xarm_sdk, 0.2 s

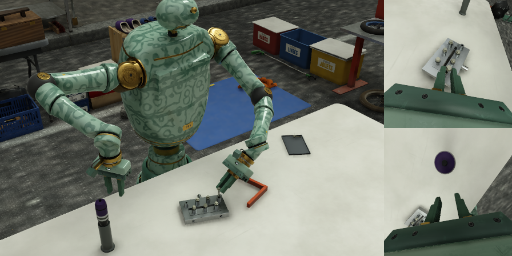R 328 -489 194, 0 0 -100, -90 -44 0, 32. L 470 -130 76, -14 -76 -64, -98 17 0, 13. Base. Camera 1303 -1056 1132, -62 58 -54, 69 72 -1
right.set_servo_cartesian([327.5, -489.0, 193.5, -179.7, -0.1, -63.8])
right.set_gripper_position(248)
left.set_servo_cartesian([469.6, -129.7, 76.0, 179.9, -50.4, -99.9])
left.set_gripper_position(103)
base.move(0.0, 0.0, 0.0)

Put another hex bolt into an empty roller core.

right.set_servo_cartesian([327.5, -488.9, 193.6, -179.7, -0.1, -63.8])
left.set_servo_cartesian([470.0, -129.8, 75.5, 179.9, -50.4, -99.9])
left.set_gripper_position(3)
base.move(-0.1, 0.0, 0.0)
